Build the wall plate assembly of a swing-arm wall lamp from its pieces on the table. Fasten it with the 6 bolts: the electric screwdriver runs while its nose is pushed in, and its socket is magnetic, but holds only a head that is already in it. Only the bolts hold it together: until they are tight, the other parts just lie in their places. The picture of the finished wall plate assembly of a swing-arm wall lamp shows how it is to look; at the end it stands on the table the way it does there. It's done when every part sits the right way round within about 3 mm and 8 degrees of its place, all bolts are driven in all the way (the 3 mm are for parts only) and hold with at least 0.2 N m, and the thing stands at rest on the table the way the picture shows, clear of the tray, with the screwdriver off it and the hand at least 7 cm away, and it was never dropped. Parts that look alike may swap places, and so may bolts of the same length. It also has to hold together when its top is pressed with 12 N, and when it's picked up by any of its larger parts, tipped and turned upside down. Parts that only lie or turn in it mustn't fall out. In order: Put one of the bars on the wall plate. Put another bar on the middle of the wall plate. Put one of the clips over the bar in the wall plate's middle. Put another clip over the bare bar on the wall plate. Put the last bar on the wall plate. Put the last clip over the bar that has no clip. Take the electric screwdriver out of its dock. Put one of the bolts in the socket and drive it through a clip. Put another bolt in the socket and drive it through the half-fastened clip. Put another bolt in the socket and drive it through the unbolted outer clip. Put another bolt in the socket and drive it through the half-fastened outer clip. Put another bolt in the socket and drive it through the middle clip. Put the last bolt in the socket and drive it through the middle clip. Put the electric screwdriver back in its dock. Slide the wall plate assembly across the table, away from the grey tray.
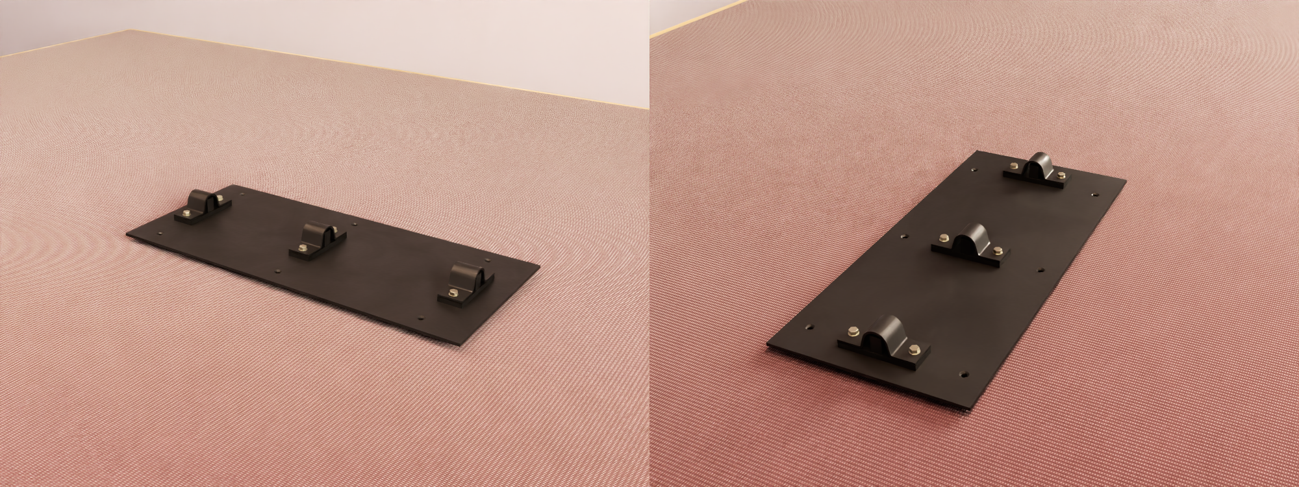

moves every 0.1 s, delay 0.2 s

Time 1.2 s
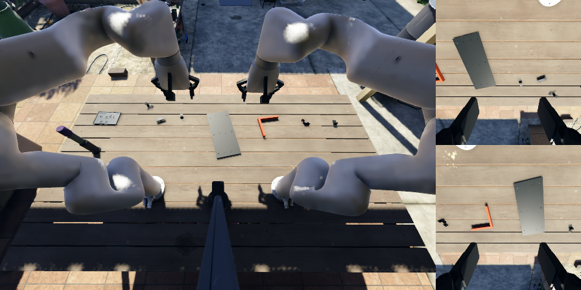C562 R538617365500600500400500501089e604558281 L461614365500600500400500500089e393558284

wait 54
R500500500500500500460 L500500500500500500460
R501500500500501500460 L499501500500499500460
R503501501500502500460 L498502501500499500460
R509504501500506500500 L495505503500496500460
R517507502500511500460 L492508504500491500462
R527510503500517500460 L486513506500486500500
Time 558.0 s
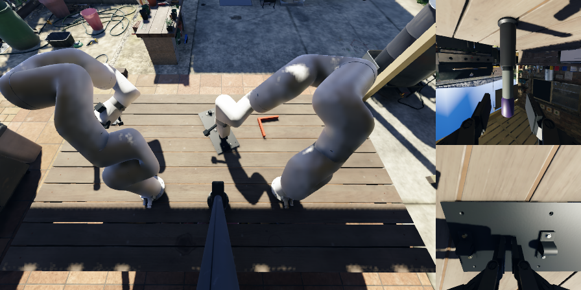C562 R505690365500600500459499591010e564560314 L343656357428526435567500426056e405564326

hold
hold
hold
hold
hold
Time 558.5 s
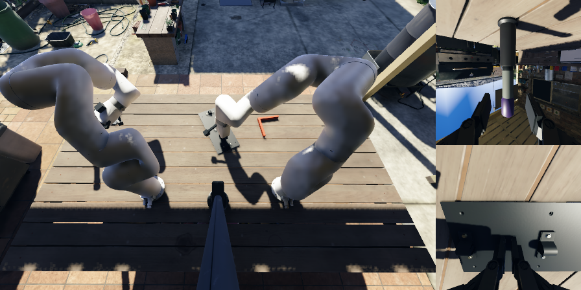C562 R505690365500600500459499591009e564560314 L343656357428526435567500426056e405564326

hold
hold
hold
hold
hold
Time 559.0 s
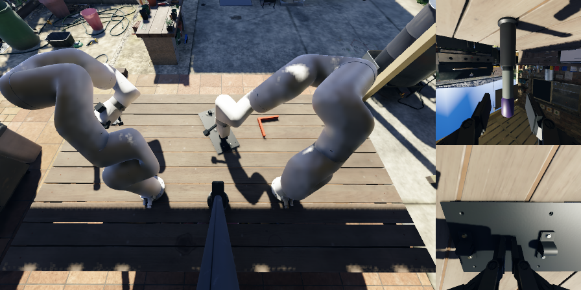C562 R505690365500600500459499591009e564560314 L343656357428526435567500426056e405564326

hold
hold
hold
hold
hold
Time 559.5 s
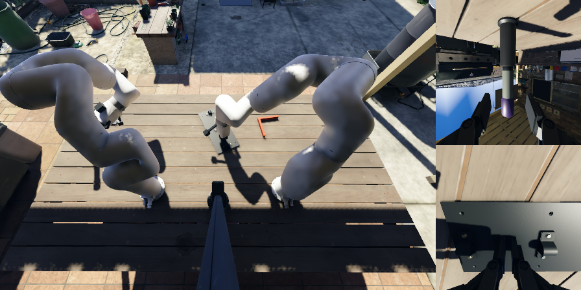C562 R505690365499600500459499591009e564560314 L343656357428526435567500426056e405564326

hold
hold
hold
hold
hold
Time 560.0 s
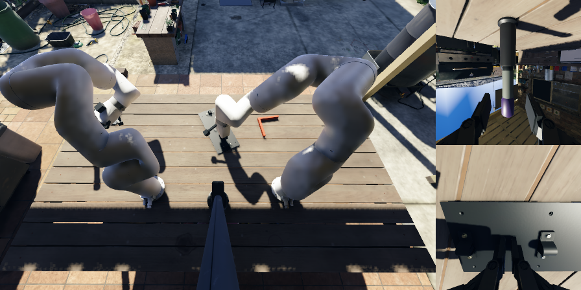C562 R505690365499600501459499591009e564560314 L343656357428526435567500426056e405564326

hold
R503508497
R503507497
hold
R503506497
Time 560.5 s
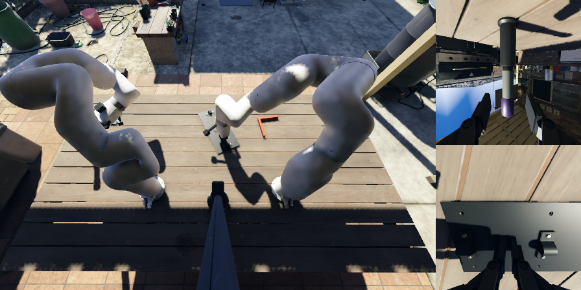C562 R505690365500600501459499591009e564560314 L343656357428526435567500426056e405564326

R503505498
R503504498
R503503498
hold
R502502499
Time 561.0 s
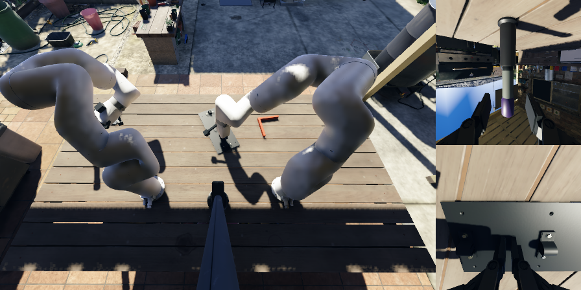C562 R505690365500600500459499591009e564560313 L343656357428526435567500426056e405564326

hold
R501501499
R501500499
R501499499
R501498500
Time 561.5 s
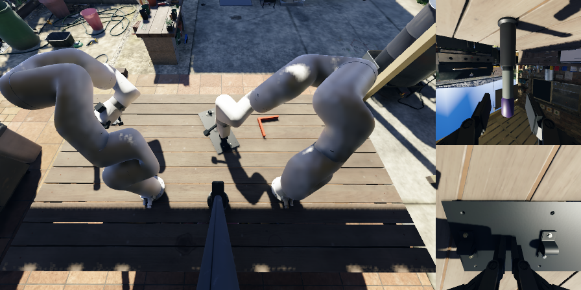C562 R506690364500600500459500591009e565560313 L343656357428526435567500426056e405564326

R500496501
R500493500
R499489500
R500487500
R500487500
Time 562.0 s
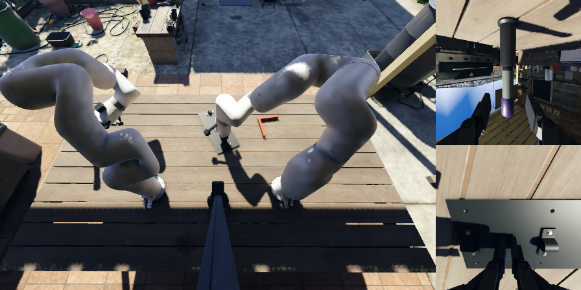C562 R506687364500600500459500591009e566559311 L343656357428526435567500426056e405564326

R499490500
R500494500
hold
hold
hold
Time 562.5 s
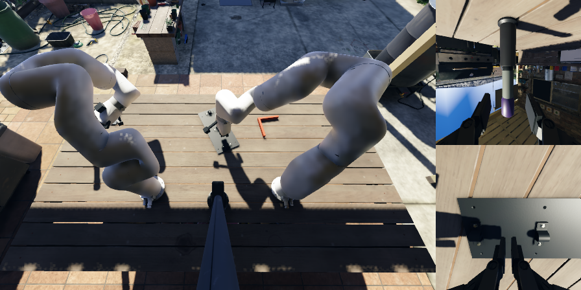C562 R506682364500600500459500591009e568557308 L343656357428526435567500426056e405564326

hold
hold
hold
hold
hold
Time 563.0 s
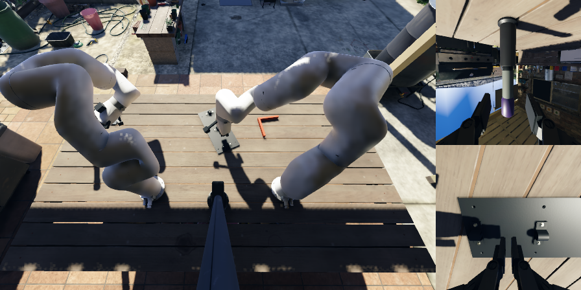C562 R506682364500600500459500591009e567557308 L343656357428526435567500426056e405564326

hold
hold
hold
hold
hold
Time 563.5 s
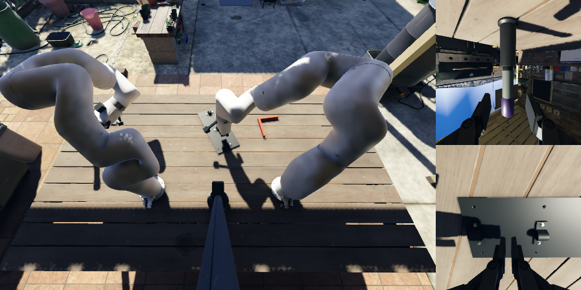C562 R506682364500600500459500591009e567557308 L343656357428526435567500426056e405564326

hold
hold
hold
hold
hold
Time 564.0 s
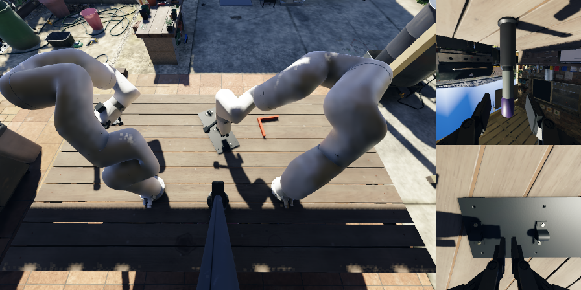C562 R506682364500600500459500591009e567557308 L343656357428526435567500426056e405564326

hold
hold
hold
hold
hold
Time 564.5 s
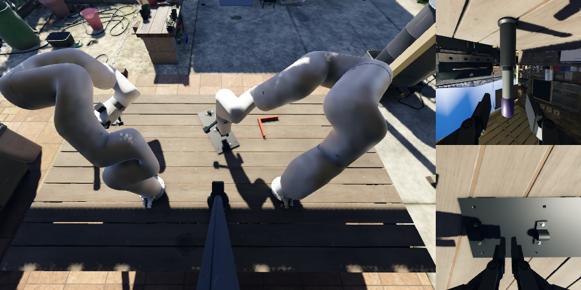C562 R506682364500600500459500591009e567557308 L343656357428526435567500426056e405564326

hold
hold
hold
hold
hold
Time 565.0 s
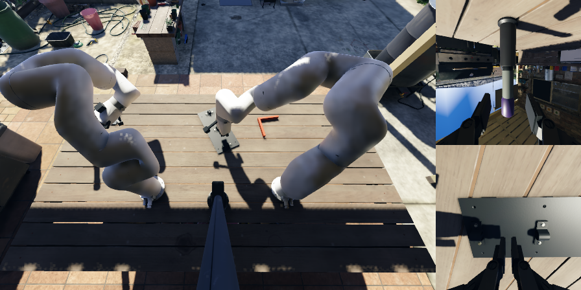C562 R506682364500600500459500591009e567557308 L343656357428526435567500426056e405564326

hold
hold
hold
hold
hold
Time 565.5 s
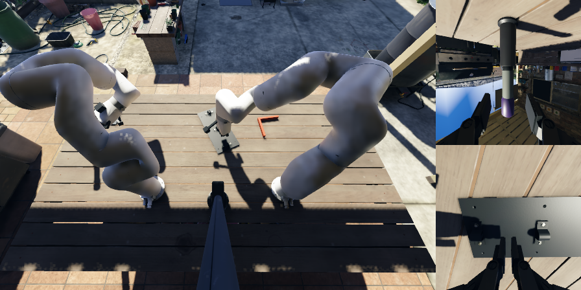C562 R506682364500600500459500591009e567557308 L343656357428526435567500426056e405564326

hold
hold
hold
hold
hold
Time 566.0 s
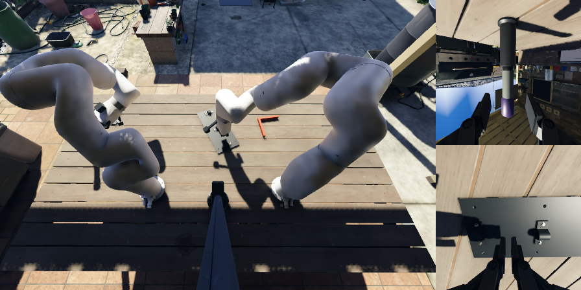C562 R506682364500600500459500591009e567557308 L343656357428526435567500426056e405564326

hold
hold
hold
hold
hold
